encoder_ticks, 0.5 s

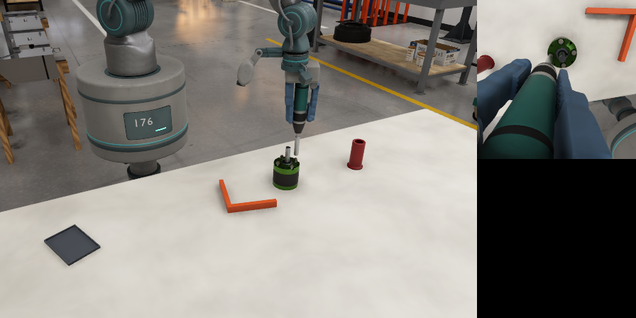R joints -34 36 106 1 36 -116, 480 307 202, 2 2 -100, -50 -86 -3, 35. Torso joints 255. Base. Camera 1274 -270 635, -77 40 -50, 46 89 1
1659,2463,3250,2054,2460,728,35,255,0,0,2048

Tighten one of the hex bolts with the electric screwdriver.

1660,2472,3252,2055,2448,725,25,255,0,0,2048
